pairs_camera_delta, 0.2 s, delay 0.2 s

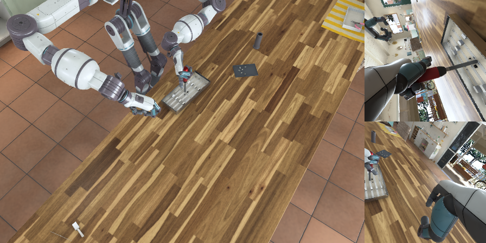R -170 -32 1399, 0 52 86, 100 7 -4, 17, tips 25 32 133, 26 85 135, 9 55 93. L 79 -252 1665, 88 44 19, 29 -80 52, 0, tips 84 -118 98, 31 -41 84, 7 -41 72. Base. Camera 1469, 0 -51 -86

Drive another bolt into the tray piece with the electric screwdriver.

R: position x=+0 y=+0 z=+0 thumb thumb_x=+0 thumb_y=+0 thumb_z=+0 index index_x=+0 index_y=+0 index_z=+0 middle middle_x=+0 middle_y=-1 middle_z=+0 | L: position x=+1 y=+2 z=+3 rotation rx=-0.1 ry=+0.6 rz=-0.4 thumb thumb_x=-1 thumb_y=+0 thumb_z=+1 index index_x=+0 index_y=-2 index_z=-5 middle middle_x=+0 middle_y=-6 middle_z=-3 | base forward=+0 left=+0 turn_left=+0.0
